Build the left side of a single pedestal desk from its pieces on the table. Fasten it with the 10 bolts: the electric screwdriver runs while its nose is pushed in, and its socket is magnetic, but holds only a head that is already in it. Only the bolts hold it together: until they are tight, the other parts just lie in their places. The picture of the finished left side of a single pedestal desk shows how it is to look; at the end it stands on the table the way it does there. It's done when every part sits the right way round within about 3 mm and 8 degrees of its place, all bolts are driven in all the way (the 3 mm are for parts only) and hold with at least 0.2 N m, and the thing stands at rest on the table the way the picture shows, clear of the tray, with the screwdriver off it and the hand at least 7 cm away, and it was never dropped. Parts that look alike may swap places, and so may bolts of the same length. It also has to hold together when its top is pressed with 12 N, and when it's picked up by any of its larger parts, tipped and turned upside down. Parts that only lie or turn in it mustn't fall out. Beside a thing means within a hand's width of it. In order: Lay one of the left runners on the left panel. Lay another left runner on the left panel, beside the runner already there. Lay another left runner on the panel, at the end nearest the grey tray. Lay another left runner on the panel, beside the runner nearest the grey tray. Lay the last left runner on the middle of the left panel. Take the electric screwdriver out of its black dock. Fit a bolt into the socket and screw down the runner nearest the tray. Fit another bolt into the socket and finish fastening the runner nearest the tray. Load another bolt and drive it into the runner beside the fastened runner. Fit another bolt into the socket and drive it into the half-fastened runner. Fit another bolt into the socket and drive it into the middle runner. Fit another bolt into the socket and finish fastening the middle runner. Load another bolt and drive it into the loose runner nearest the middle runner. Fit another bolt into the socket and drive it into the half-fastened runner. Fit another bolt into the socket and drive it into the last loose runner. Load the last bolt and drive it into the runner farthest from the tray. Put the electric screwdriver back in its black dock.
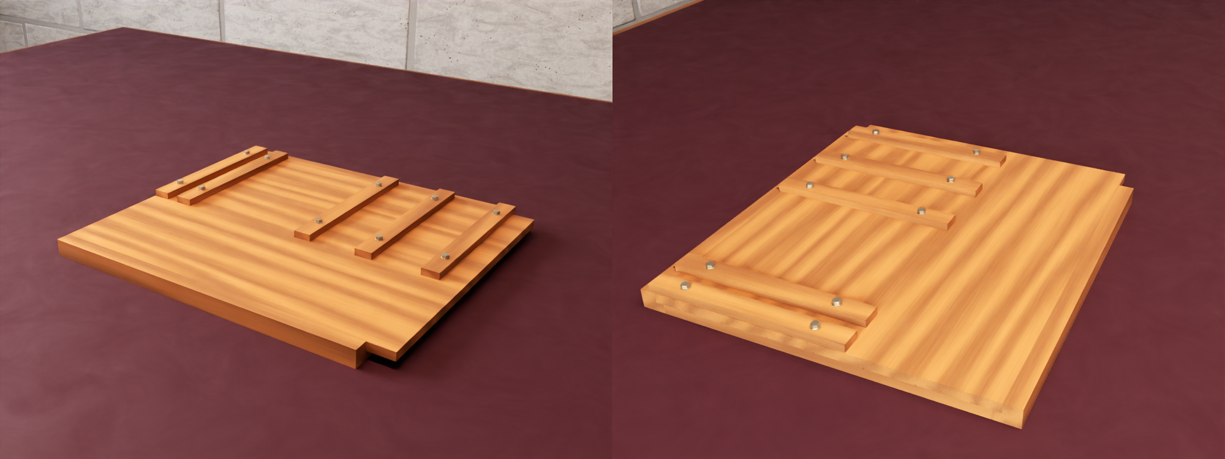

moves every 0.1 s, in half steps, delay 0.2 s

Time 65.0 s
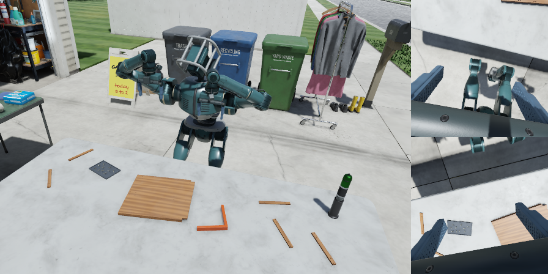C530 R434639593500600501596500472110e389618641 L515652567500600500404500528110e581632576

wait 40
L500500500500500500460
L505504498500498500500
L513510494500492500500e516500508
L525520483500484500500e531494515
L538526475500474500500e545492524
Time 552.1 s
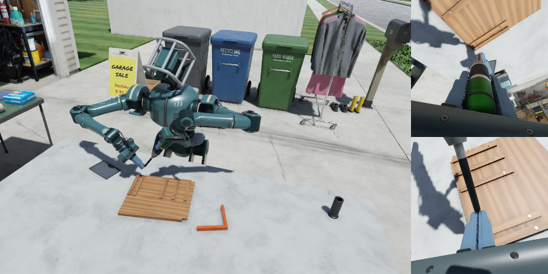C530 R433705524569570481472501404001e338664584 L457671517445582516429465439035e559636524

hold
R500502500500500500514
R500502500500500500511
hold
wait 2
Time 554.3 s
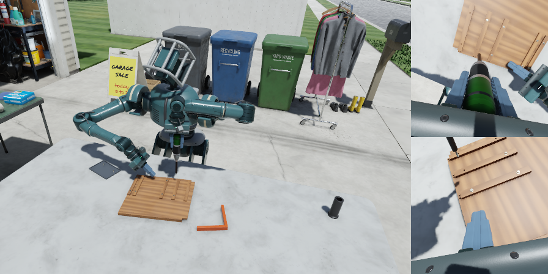C530 R446719524568571480472500404000e346671574 L476670519499600500400499501035e551624523

R503520499
R500512500
R500510500
hold
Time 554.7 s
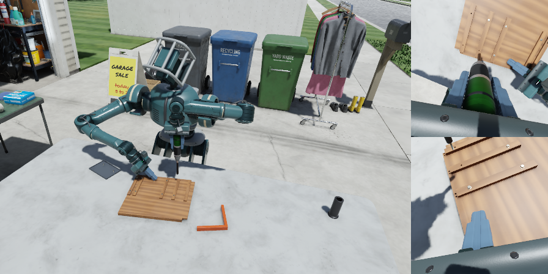C530 R447723524568570480471500404000e347673573 L476671520500600500400500502035e550625523

R500512500
L501498498
hold
hold
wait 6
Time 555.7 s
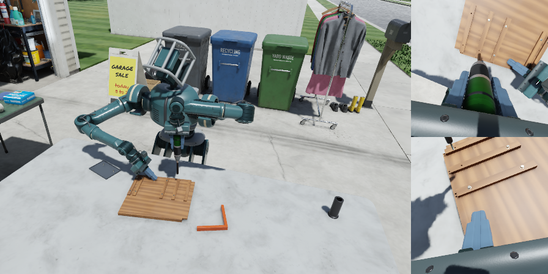C530 R447723524568570479472500404000e347673574 L476671520500600500400500502035e550625523

hold
hold
hold
hold
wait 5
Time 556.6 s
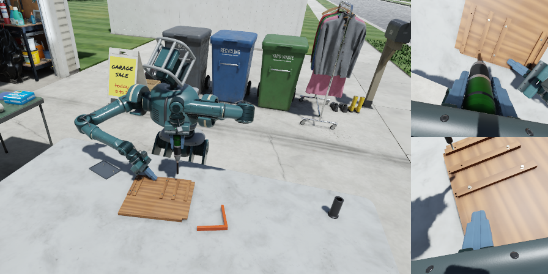C530 R447723524568570479472500404000e347673574 L476671520500600500400500502035e550625523

hold
hold
hold
hold
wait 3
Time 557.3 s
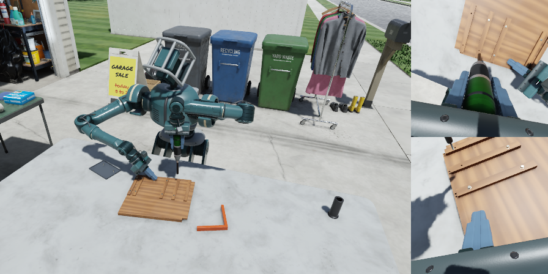C530 R447723524568570479472500404000e347673574 L476671520500600500400500502035e550625523

hold
hold
hold
hold
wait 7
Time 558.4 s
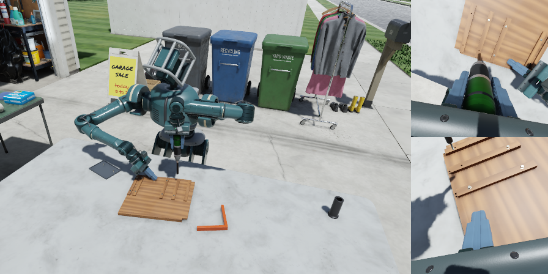C530 R447723524568570479472500404000e347673574 L476671520500600500400500502035e550625523

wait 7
L500502500
L500510500
L501520498
L501526496
L501528496
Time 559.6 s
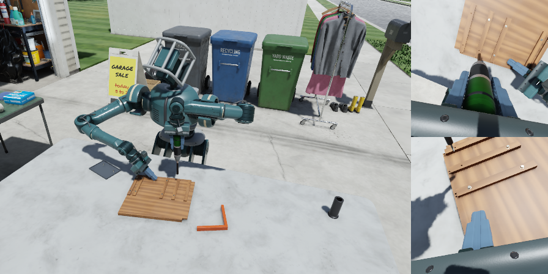C530 R447723524568570479472500404000e347673574 L476673520500600500400500502035e551626523

L501526498
L500520500
L502512501
L503508499
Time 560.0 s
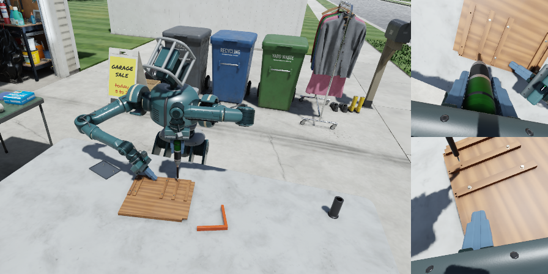C530 R447723524568570479472500404000e347673574 L476679519500600500400500502035e551629522

L501504498
hold
hold
hold
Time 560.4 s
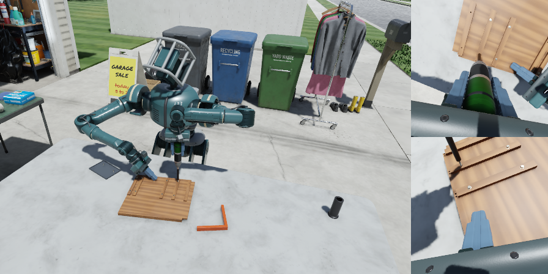C530 R447723524568570479472500404000e347673574 L477681519500600500400500502035e551629521

hold
L501498498
L501500498
L500500500
L500500500
L499500497
hold
L500502500
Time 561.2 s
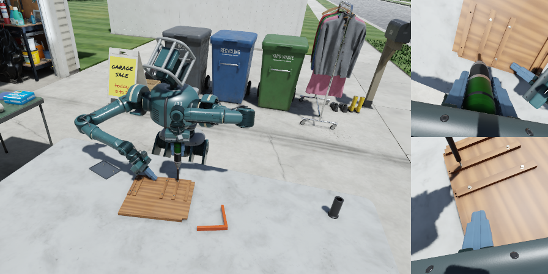C530 R447723524568570479472500404000e347673574 L477681519500600500400500502035e551629521

hold
hold
L501498498500500500500
hold
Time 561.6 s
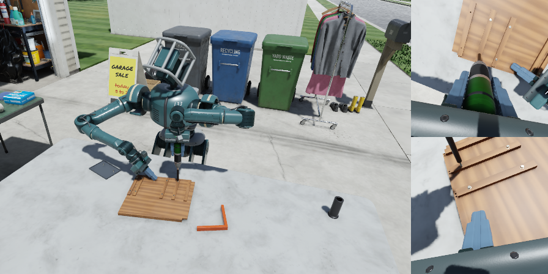C530 R447723524568570479472500404000e347673574 L477681519500600500400500502035e551630521

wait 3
L498500499
L498502499
L500504500
hold
L501502498
hold
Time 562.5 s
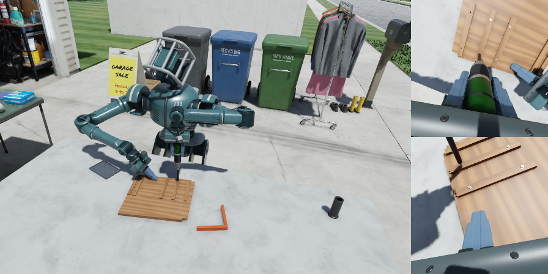C530 R447723524568570479472500404000e347673574 L476682519500600500400500502035e551630521

hold
L501500498
L501504498
L501506498
L501508498
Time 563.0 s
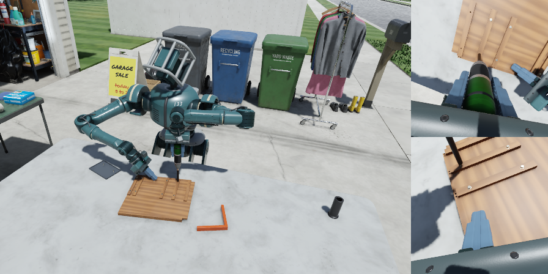C530 R447723524568570479472500404000e347673574 L477683519500600500400500502035e551630521

L499510497
hold
L501506498
Le503496503
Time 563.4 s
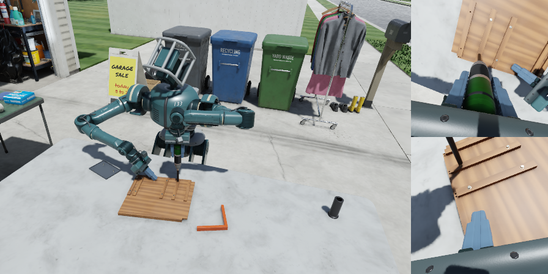C530 R447723524568570479472499404000e347673574 L476683519500600501400500502035e551631521

hold
hold
L500508500
hold
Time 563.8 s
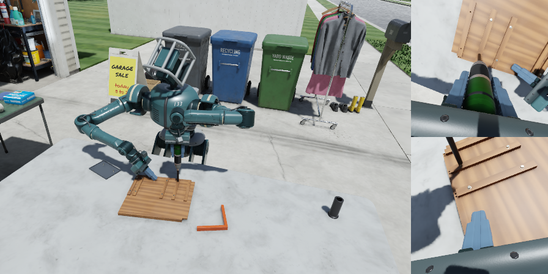C530 R447723524568570479472499404000e347673574 L477683519500600501400500502035e551630521

hold
hold
L501508498
hold
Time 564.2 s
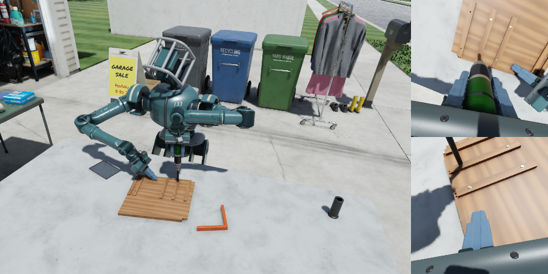C530 R447723524568570479472499404000e347673574 L477683519500600500400500502035e551630521

hold
hold
hold
hold
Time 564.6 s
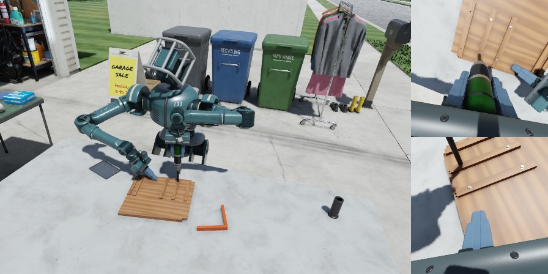C530 R447723524568570479472499404000e347673574 L477684519500600500400500502035e551630521

L501508498
hold
hold
hold
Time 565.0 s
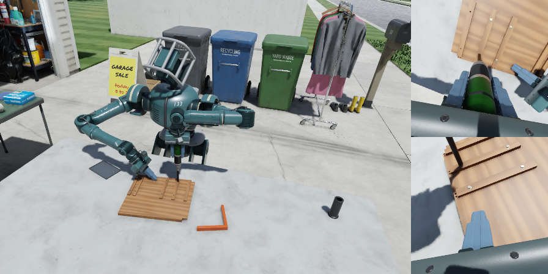C530 R447723524568570479472499404000e347673574 L477684519500600500400500502035e551630521

hold
hold
L501508498
hold
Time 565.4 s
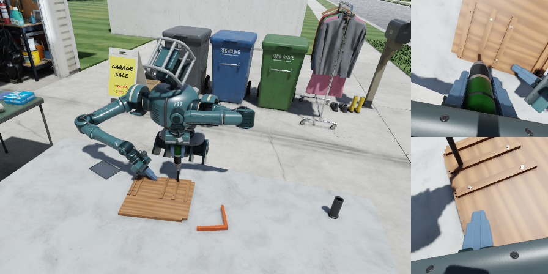C530 R447723524568570479472499404000e347673574 L477684519500600500400500502035e551630521

hold
hold
hold
hold
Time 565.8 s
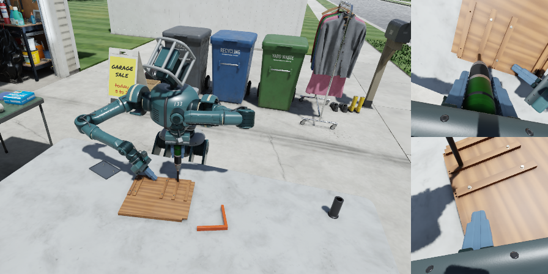C530 R447723524568570479472499404000e347673574 L477684519500600501400500502035e551630521

L500508500
hold
hold
hold
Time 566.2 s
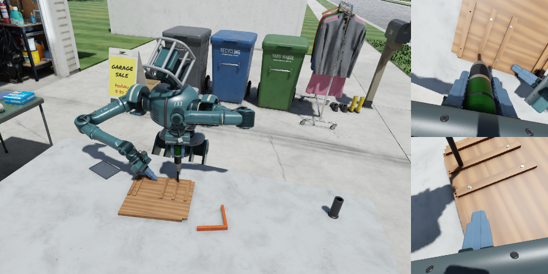C530 R447723524568570479472499404000e347673574 L477684519500600500400500502035e551630521

hold
hold
hold
hold
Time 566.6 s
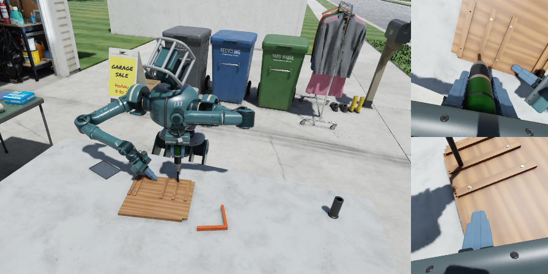C530 R447723524568570479472499404000e347673574 L477684519500600500400500502035e551630521

hold
L501506498
hold
hold
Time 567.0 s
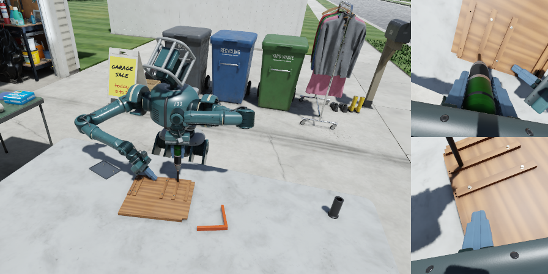C530 R447723524568570479472499404000e347673574 L477684519500600500400500502035e551630521

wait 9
L501504498
L500500500
L502496501
L500488500
L501480498
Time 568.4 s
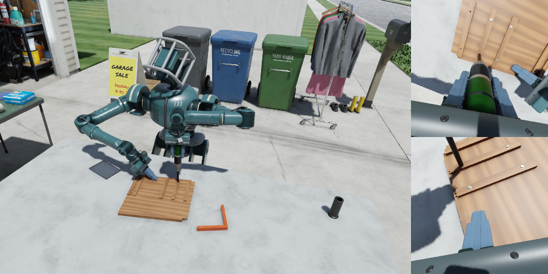C530 R447723524568570479472500404000e347673574 L477684519500600500400500502035e551630521

L498468499
R500510500 L498466499
R500504500 L492464499502506505500
R500494500 L486464497502514511500
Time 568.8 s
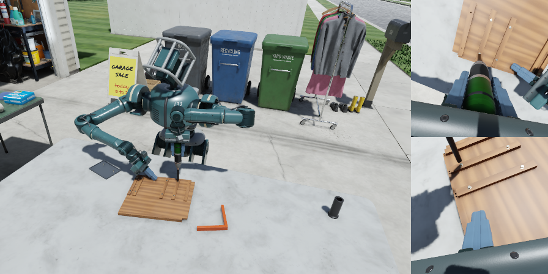C530 R447723524568570479472500404000e347673574 L477679519500600500400500502035e551628522

R497480501499498502500 L476468496501526522500
R492466504494494504500 L466474495502536530500e516514503
R478464507490488509500 L460484495502542537500
R466468512487482514514 L456490493499546540500
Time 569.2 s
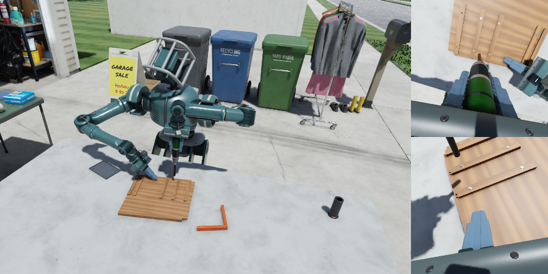C530 R447720524568571480473499404000e346671574 L473673518489599502402489516035e553629522

R449476519480470523510 L451494494496548543500
R434486526473458529500 L451494494493548544500
R424494529472452533500 L460492495493540540500
R419498527473450535500 L468492495492530531500
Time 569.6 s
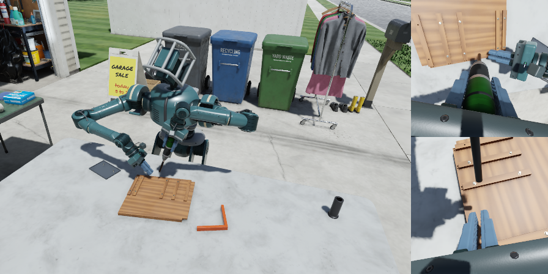C530 R438714527561577482491484402010e341664579 L463671517462592510421462548035e556638522

R417500527475446536500 L479494499493520521500e504512501
R412502529477440536500e480470540 L487496500495512513500
R415500532481440536500 L494496500500506506500
R418496529485440533500
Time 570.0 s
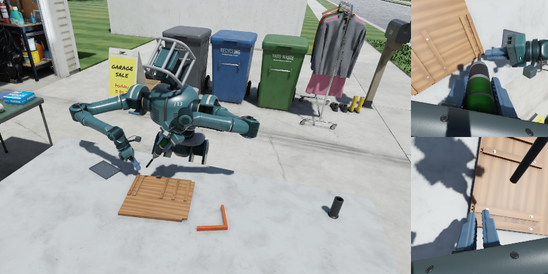C530 R420714533546588486534468412010e336659588 L456670516446583515441451565035e558642522

R416498528487438532500
R414498530489436532500
R412498533491434533500
R410498535495432532500
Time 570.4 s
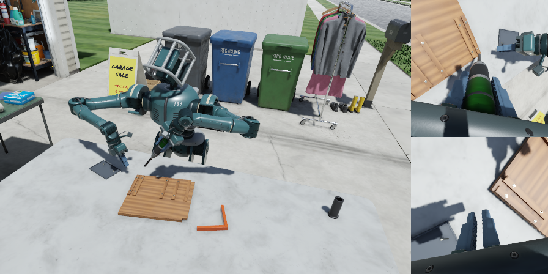C530 R402713539529595492576472441010e333655597 L456670516445582516443450565035e558642522

R413500532498438529500
R423504527500446523500
R432516525502454520500
R435526524501464515500
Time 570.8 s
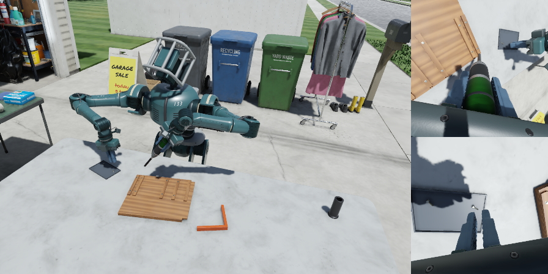C530 R384712546510599498598490483010e330654606 L456670516445582516443450565035e558642522

R447532520501476511500
R464532513502488507500
R478528507501496503500
R487520506
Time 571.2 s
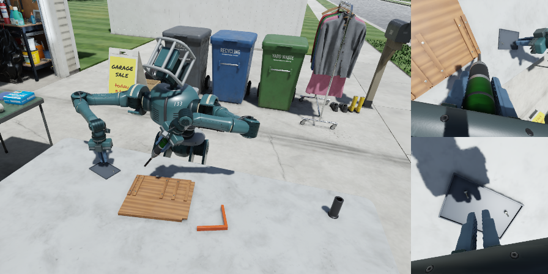C530 R372718550501600500600499507010e330655613 L456670516445582516443450565035e558642522

R494512504
R497504501
hold
hold
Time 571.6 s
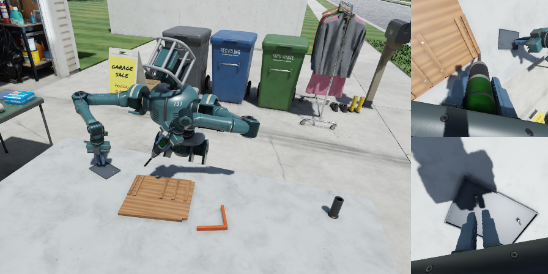C530 R369722551500600500600500508010e330656614 L456670516445582516443450565035e558642522

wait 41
R499502502
R501506504500502500500
R502510507500504500500
R501510509
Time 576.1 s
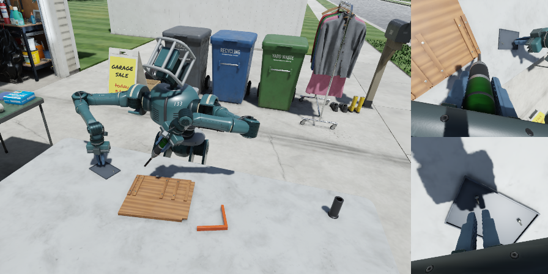C530 R369722552500600500600500507010e330656615 L456670516445582516443450565035e558642522

R499510508
R500510506
R500510506
R500508506
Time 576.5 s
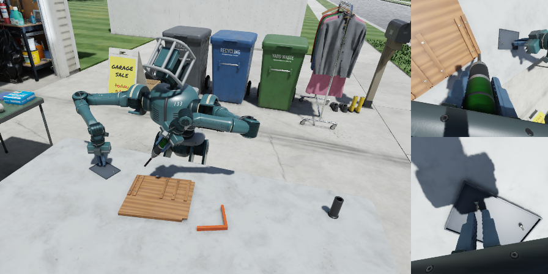C530 R369724553500600500600500506010e330656616 L456670516445582516443450565035e558642522

R501508504
R500508500
R500508500
R500508500
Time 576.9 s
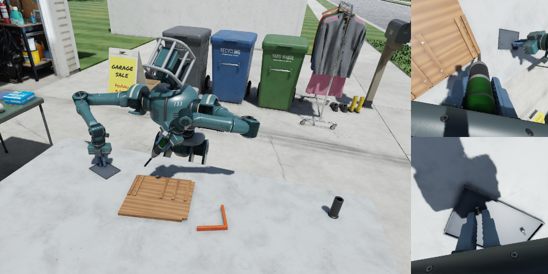C530 R369726554500600500600500506010e330657616 L456670516445582516443450565035e558642522

R500506500
R500504500
hold
R502502501
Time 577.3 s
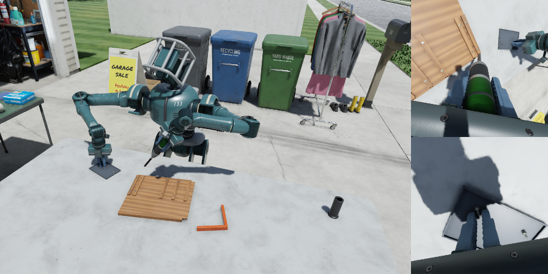C530 R369727554500600500600500506010e330657616 L456670516445582516443450565035e558642522

R502502501
R500500500
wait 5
R500500500500500500490
hold
hold
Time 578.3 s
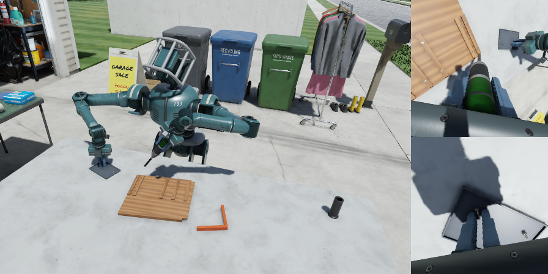C530 R369728554500600500600500506010e330657616 L456670516445582516443450565035e558642522

hold
hold
hold
hold
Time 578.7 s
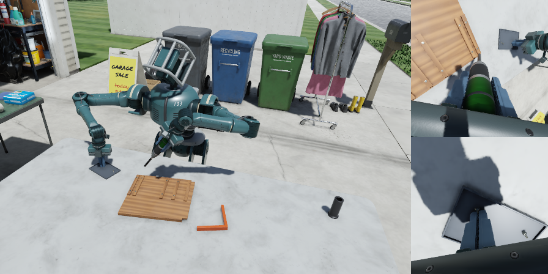C530 R369728554500600500600500506001e330657616 L456670516445582516443450565035e558642522

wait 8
R500494500
R500488500
R504480499500504500500
R510476497499510497500 L501498498
R520472490499520491500
R530472485499532485500 L500498500
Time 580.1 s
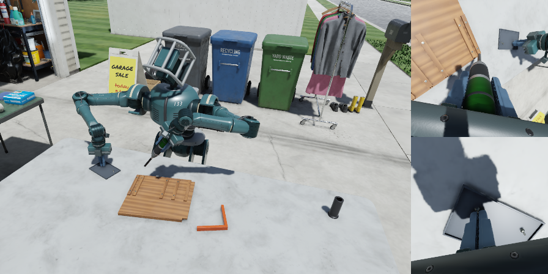C530 R370724554501600500600499504001e330657616 L456670516445582516443450565035e558642522

R546476478500546481500
R559482469502556475500
R567486466503564472500
R569486466506566470500
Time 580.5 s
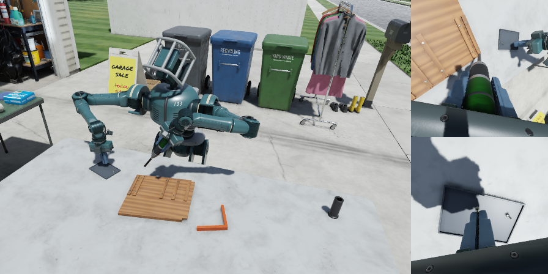C530 R378719550512599498596488476001e330656612 L456670516445582516443450565035e558642522

R570484467509566467500
R569484465512566466500e503502472
R567484464516566465500
R569484465519564464500
